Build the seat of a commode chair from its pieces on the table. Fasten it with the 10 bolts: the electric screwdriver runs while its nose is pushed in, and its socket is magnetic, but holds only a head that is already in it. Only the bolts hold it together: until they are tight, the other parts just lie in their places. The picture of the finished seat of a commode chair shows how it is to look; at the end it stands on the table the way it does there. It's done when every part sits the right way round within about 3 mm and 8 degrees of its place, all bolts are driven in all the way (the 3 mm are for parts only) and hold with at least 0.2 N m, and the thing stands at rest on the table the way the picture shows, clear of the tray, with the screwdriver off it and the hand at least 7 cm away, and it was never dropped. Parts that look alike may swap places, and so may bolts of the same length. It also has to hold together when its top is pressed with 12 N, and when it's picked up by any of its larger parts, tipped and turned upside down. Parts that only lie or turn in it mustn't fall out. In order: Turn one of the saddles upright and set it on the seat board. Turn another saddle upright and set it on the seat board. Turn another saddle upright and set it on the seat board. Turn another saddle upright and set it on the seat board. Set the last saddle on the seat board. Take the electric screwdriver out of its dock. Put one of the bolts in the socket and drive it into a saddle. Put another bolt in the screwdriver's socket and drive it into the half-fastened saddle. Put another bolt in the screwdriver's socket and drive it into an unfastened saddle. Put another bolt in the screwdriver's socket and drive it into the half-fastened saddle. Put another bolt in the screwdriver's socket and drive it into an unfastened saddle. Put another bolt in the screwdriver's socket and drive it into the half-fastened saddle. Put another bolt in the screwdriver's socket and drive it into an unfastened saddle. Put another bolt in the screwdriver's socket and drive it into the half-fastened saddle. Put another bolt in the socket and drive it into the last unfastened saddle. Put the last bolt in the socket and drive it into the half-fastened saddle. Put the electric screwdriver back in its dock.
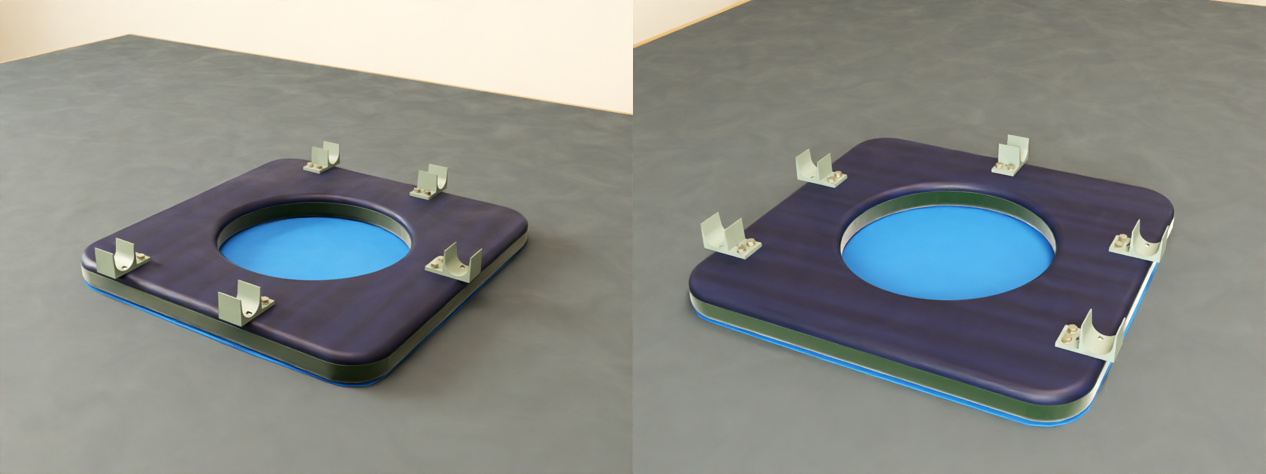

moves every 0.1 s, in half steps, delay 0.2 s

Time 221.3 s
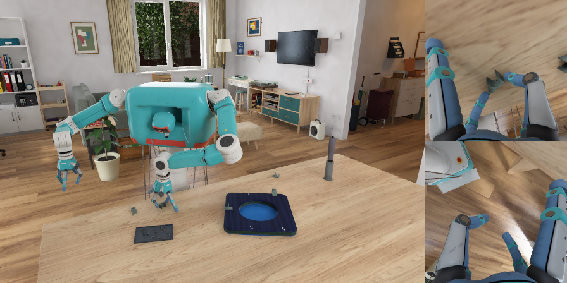C518 R332650557500600500401500484037t500475623i596500609m500526623r406500611e306601625 L439670542489599511435501424038t500526623i596500609m500474623r408500612e515600527

L498496501498502497500t500499500m500501500
L495496504488502487500t500497499i499500501m500505498r497500498
L493498508479502475500i497500502r499500499
L492500509477500472500t500496499i496500503m500507498r501500500
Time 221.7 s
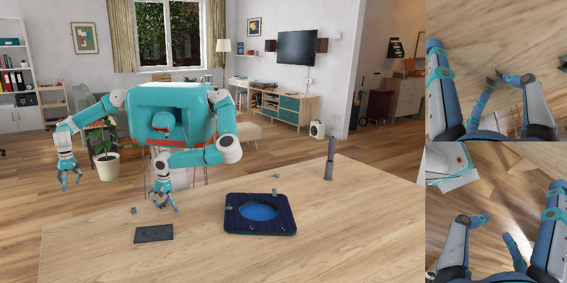C518 R332650557500600500401500484037t500475623i596500609m500526623r406500611e306601625 L439670542490599510434501425035t500524623i596500609m500476624r408500612e514600527

L493500508479500478500r502500501
L496500505489500488500i495500504r504500503
L498498504r504500503
L496498505501500502500t500496499i495500503
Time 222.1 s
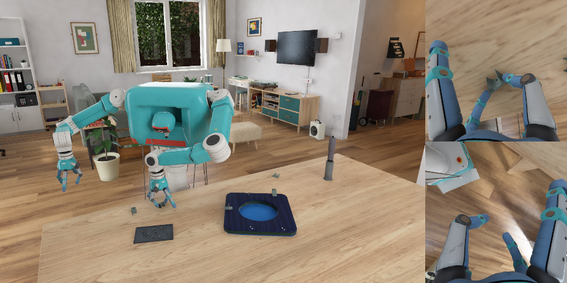C518 R332650557500600500401500484037t500475623i596500609m500526623r406500611e306601625 L438670543507600494434501425032t500523623i592500612m500477623r409500612e501599527

L495500504502500503500i497500502r503500502
L496500505502500503500
L498500504502500503500
L498500504504500505500
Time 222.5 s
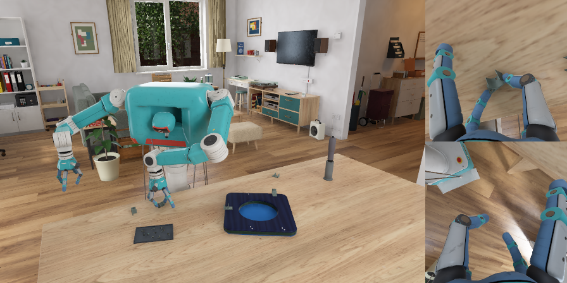C518 R332650557500600500401500484037t500475623i596500609m500526623r406500611e306601625 L437671544508600494434501425031t500522623i587500616m500478623r412500615e500599527

L498502504504500505500
L498502504504500505500
L500500503502500503500
L501498502501500502500
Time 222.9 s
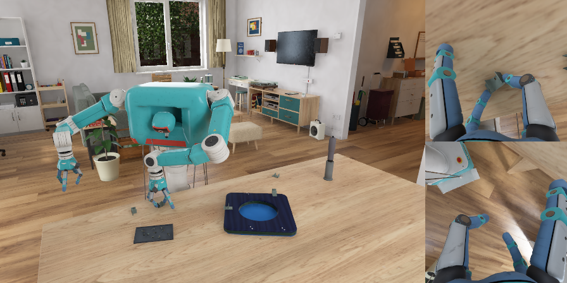C518 R332650557500600500401500484037t500475623i596500609m500526623r406500611e306601625 L437672545505600496434501425031t500522623i587500616m500478623r413500615e501600527

hold
hold
hold
hold
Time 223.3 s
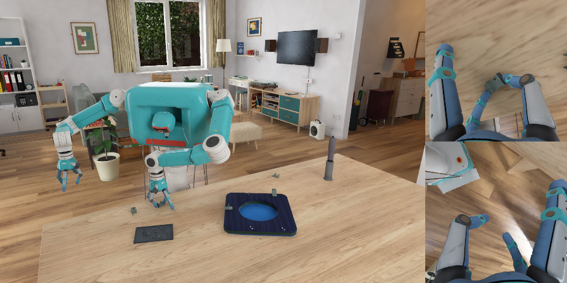C518 R332650557500600500401500484037t500475623i596500609m500526623r406500611e306601625 L436672545503600498434500425031t500522623i587500616m500478623r413500615e502600528

hold
Lt500498499m500502499
Lt500499500m500501500
Lt500502500m500498500
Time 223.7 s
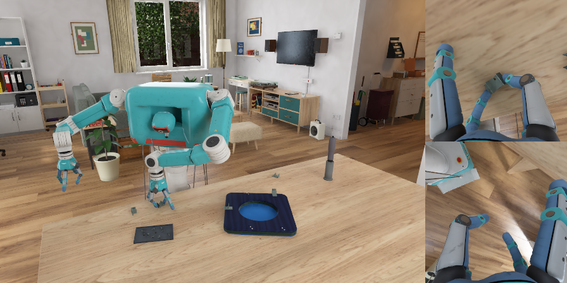C518 R332650557500600500401500484037t500475623i596500609m500526623r406500611e306601625 L436672545503600498434500425031t500522623i587500616m500478623r413500615e502600528

Lt500503500m500497500
L500498500t500505500m500496500
Lt500509500i503500498m500491500r497500498
Lt500511500i506500496m500489500r494500496
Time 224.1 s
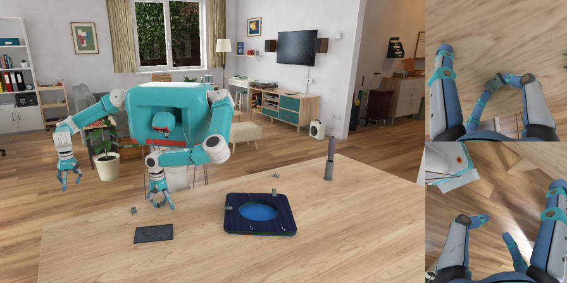C518 R332650557500600500401500484037t500475623i596500609m500526623r406500611e306601625 L436672545503600498434500425033t500523623i587500616m500477623r413500615e502600528

Lt500511500i507500495m500489500r493500495
Li506500495m500491500r494500495
Lt500504500
L501484502t500498500i502500498m500503500
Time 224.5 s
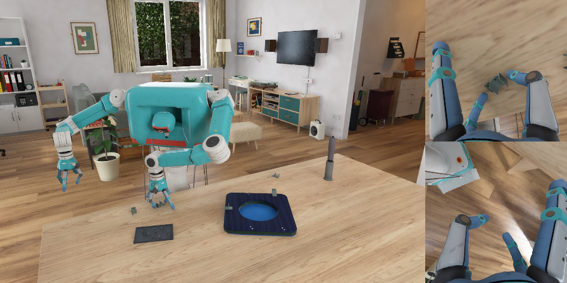C518 R332650557500600500401500484037t500475623i596500609m500526623r406500611e306601625 L436672545503600498434501425052t500533623i592500612m500468623r408500612e502600528

L501460502501500502500t500495499i500500499m500507499r502500502
L503446500502500503500i499500500m500508499r504500503e508468484
L506446498505500504500i499500501r505500504
L505460496504500505500t500498500m500503500r504500503
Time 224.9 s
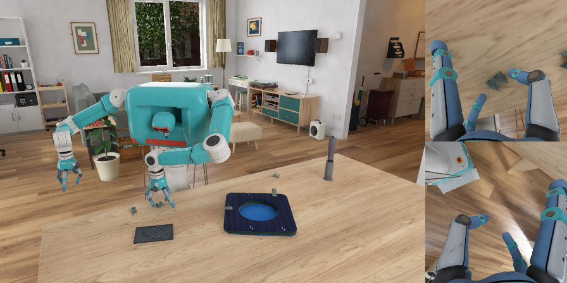C518 R332650557500600500401500484037t500475623i596500609m500526623r406500611e306601625 L436669545503600498434500425054t500535623i593500612m500467623r405500609e503599527

L503480500t500501501i504500497m500496501r495500496
Lm500496501
Lt500501501i503500497
Li503500497
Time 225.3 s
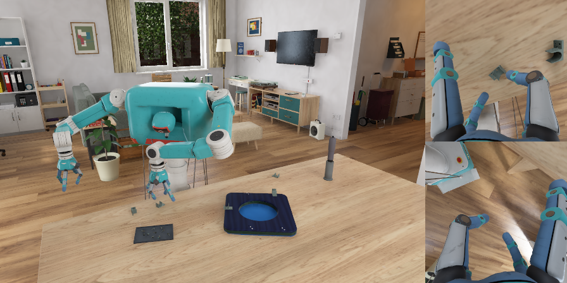C518 R332650557500600500401500484037t500475623i596500609m500526623r406500611e306601625 L437661545500600500434500425049t500532622i592500612m500470622r407500611e505594524

Li503500497
hold
Li503500497
Li503500497
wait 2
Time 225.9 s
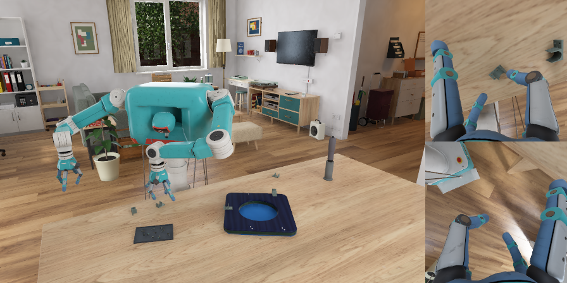C518 R332650557500600500401500484037t500475623i596500609m500526623r406500611e306601625 L437661544500600500434500425051t500533623i592500612m500468623r404500609e505594524

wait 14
L500498500
L495506496500502500500
L491516494502504499500
L492524493502504499500
L495526494
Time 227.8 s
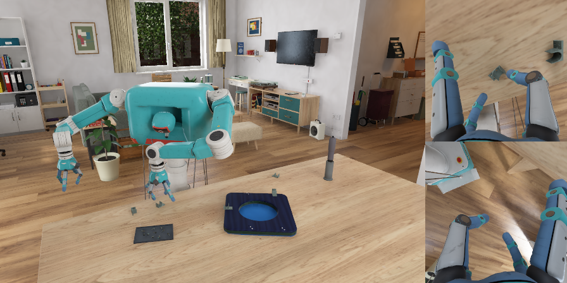C518 R332650557500600500401500484037t500475623i596500609m500526623r406500611e306601625 L437662544500600500434500425051t500533623i592500612m500468623r404500609e505594524

L498524497498502501500
L500518500
L500512500
L500510500
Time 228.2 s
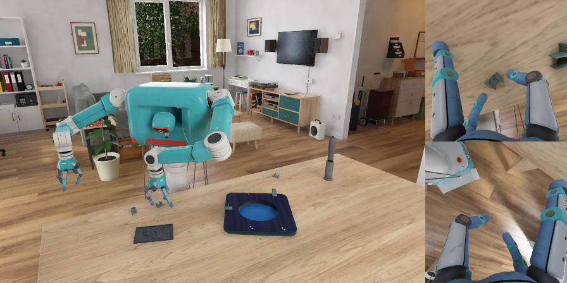C518 R332650557500600500401500484037t500475623i596500609m500526623r406500611e306601625 L435668543501600501432501427051t500533623i592500612m500468623r404500609e503597526

hold
hold
hold
hold
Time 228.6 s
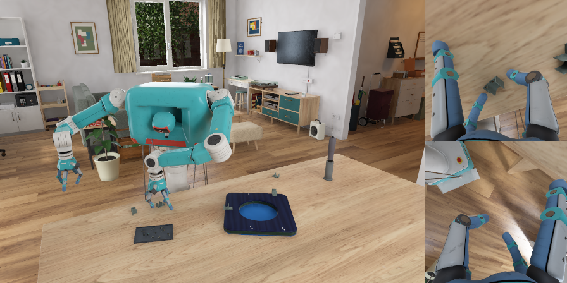C518 R332650557500600500401500484037t500475623i596500609m500526623r406500611e306601625 L435671542500600501432501427051t500533623i592500612m500468623r404500609e503598526

hold
hold
hold
hold
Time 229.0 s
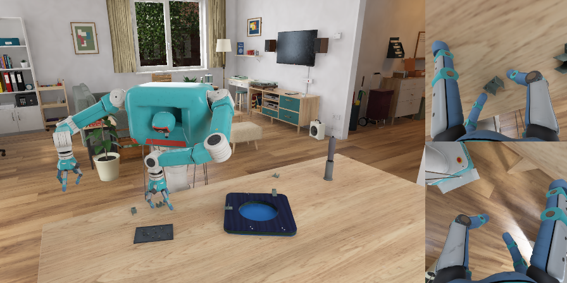C518 R332650557500600500401500484037t500475623i596500609m500526623r406500611e306601625 L435670542500600501432501427051t500533623i592500612m500468623r404500609e503598526

hold
hold
hold
hold
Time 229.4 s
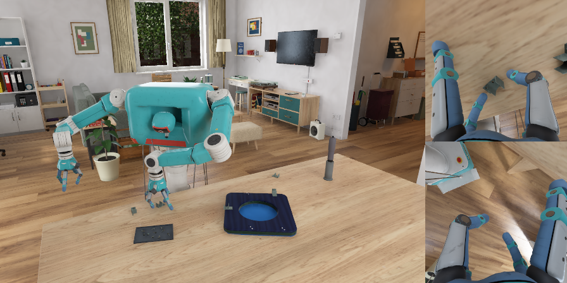C518 R332650557500600500401500484037t500475623i596500609m500526623r406500611e306601625 L435670542500600501432501427051t500533623i592500612m500468623r404500609e503598526

hold
hold
Lt500497500i504500496m500503500
Lt500495500m500504500
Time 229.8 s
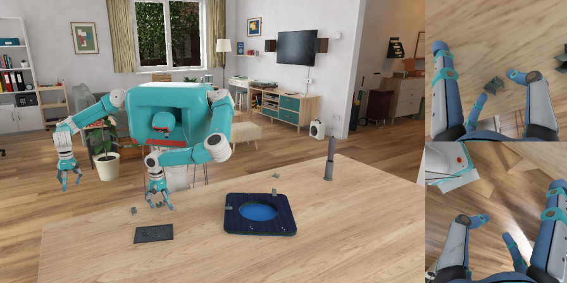C518 R332650557500600500401500484037t500475623i596500609m500526623r406500611e306601625 L435670542500600501432501427051t500533623i592500612m500468623r404500609e503598526

Lt500495500m500504500
Lt500495500m500504500
Lt500495500m500504500
Lt500495500m500504500
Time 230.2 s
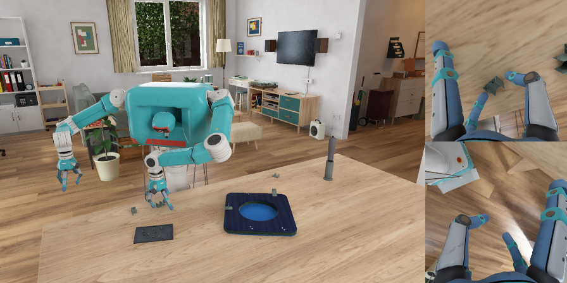C518 R332650557500600500401500484037t500475623i596500609m500526623r406500611e306601625 L435670542500600501432501427044t500528623i592500612m500471623r404500609e503598526

Lt500495500m500504500
Lt500495500m500504500
Lt500495500m500504500
Lt500495500m500504500
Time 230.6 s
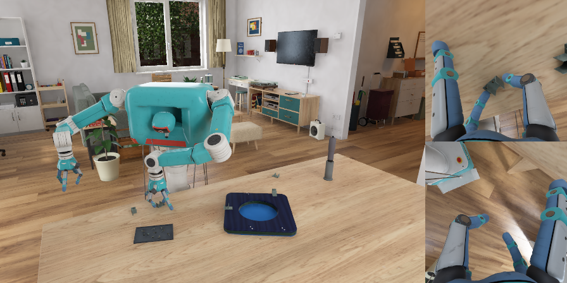C518 R332650557500600500401500484037t500475623i596500609m500526623r406500611e306601625 L435670542500600501432501427034t500523623i592500612m500475623r404500609e503598526

Lt500495500m500504500
Lt500495500m500504500
Lt500495500m500504500
Lt500495500m500505500
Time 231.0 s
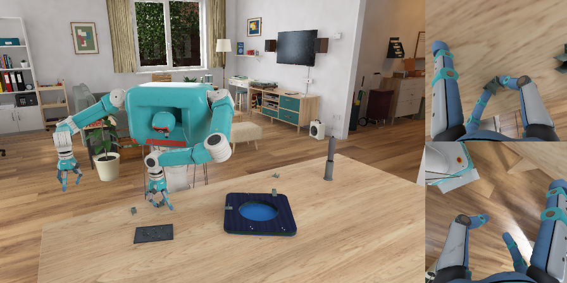C518 R332650557500600500401500484037t500475623i596500609m500526623r406500611e306601625 L435670542500600501432501427023t500516623i592500612m500480623r404500609e503598526

Lt500498499m500503499
Lt500495496i502500498m500508496r502500501
Lt500493495i499500501m500510494r505500504
Lt500493496i497500503m500510495r505500504
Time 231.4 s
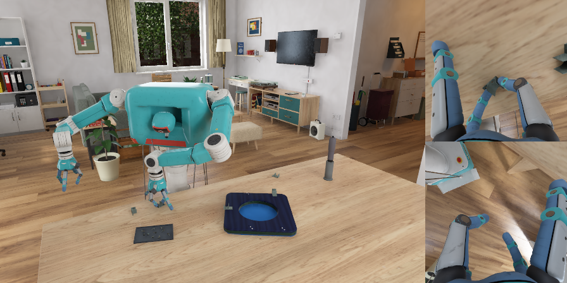C518 R332650557500600500401500484037t500475623i596500609m500526623r406500611e306601625 L435670542500600501432501427019t500514624i592500612m500481624r404500609e503598526

Lt500493497i496500503m500510496r505500504
Li496500503r505500504
Li496500503r505500504
Lt500493497r506500504
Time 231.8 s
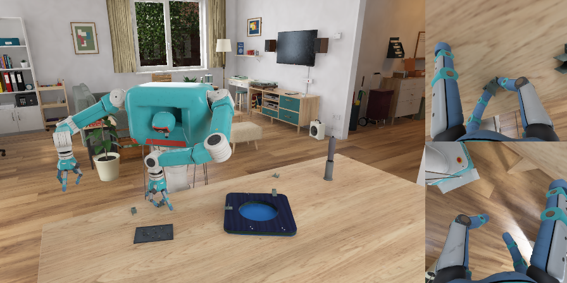C518 R332650557500600500401500484037t500475623i596500609m500526623r406500611e306601625 L435670542500600501432501427018t500513623i588500615m500482623r409500613e503598526

Lr506500504
Lr506500504
Lr506500503
hold
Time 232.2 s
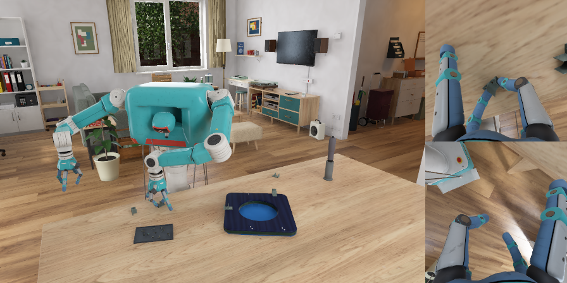C518 R332650557500600500401500484037t500475623i596500609m500526623r406500611e306601625 L435670542500600501432501427018t500513623i585500617m500482623r415500617e503598526

hold
Lr504500502
hold
hold
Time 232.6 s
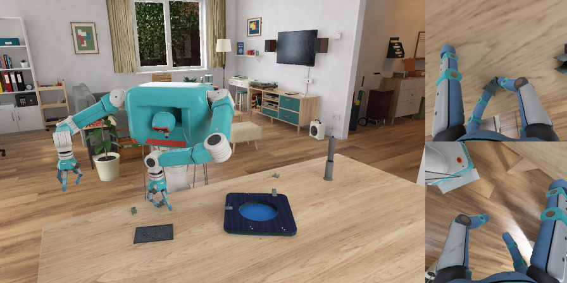C518 R332650557500600500401500484037t500475623i596500609m500526623r406500611e306601625 L435670542500600501432501427018t500513623i585500618m500482623r421500620e503598526

hold
hold
Lr501500500
L500488503
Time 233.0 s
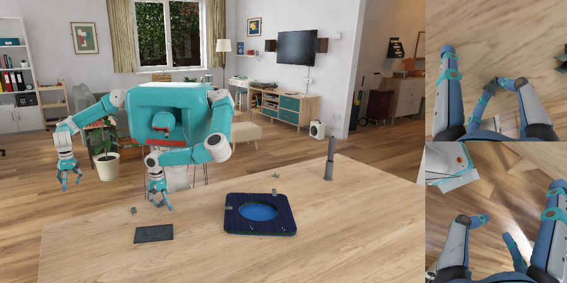C518 R332650557500600500401500484037t500475623i596500609m500526623r406500611e306601625 L435670542500600501432501427018t500513623i585500618m500482623r424500622e503598526

L500464503
L506442498500498500500
L520426493
L538430487500494500500
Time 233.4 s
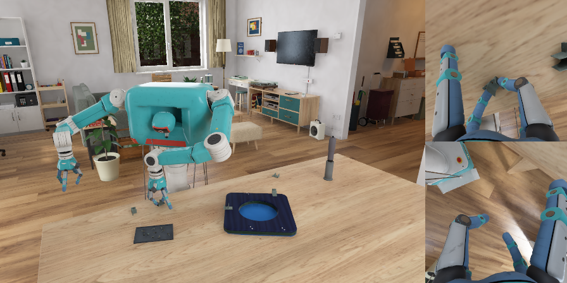C518 R332650557500600501401500484037t500475623i596500609m500526623r406500611e306601625 L435667543500600501432501427018t500513623i585500618m500482623r425500622e504597526

L562450476500490500500
L580470471502488499500
L588482467502486499500
L588492467500486500500
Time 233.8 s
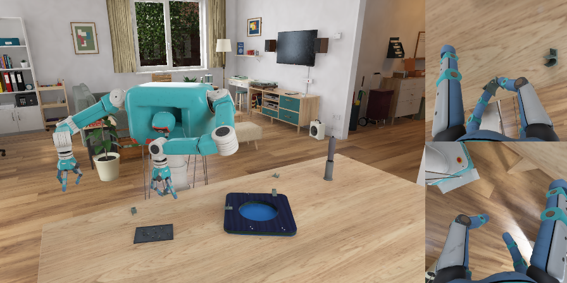C518 R332650557500600500401500484037t500475623i596500609m500526623r406500611e306601625 L446653538500600500436500423018t500513623i585500618m500482623r425500622e518587522

L588494467500488500500
L588496467500488500500
L589498466499486498500
L588498467500486500500e577468530
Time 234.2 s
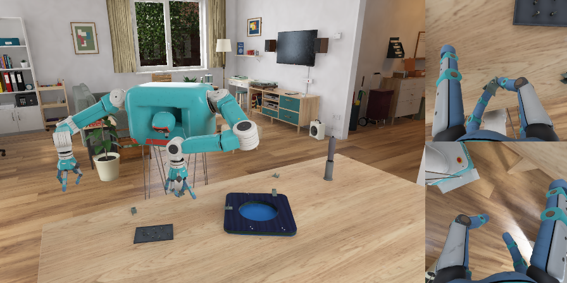C518 R332650557500600501401500484037t500475623i596500609m500526623r406500611e306601625 L465652531500600501444501417018t500513623i585500618m500482623r425500622e539583526

L588498467500486500500
L589498469502486499500
L589498466500486500500
L591498465500486500500
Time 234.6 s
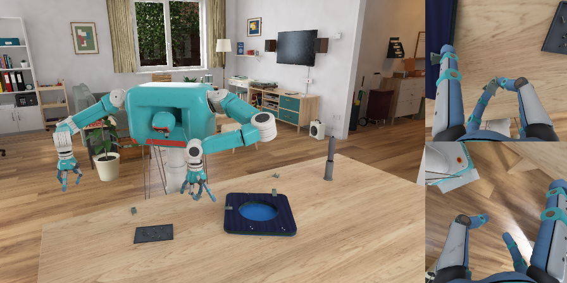C518 R332650557500600501401500484037t500475623i596500609m500526623r406500611e306601625 L482652524500600501453501412018t500513623i585500618m500482623r425500622e552578531

L589496466499486498500
L588496467499486498500
L588498467500488500500
L589498466500488500500
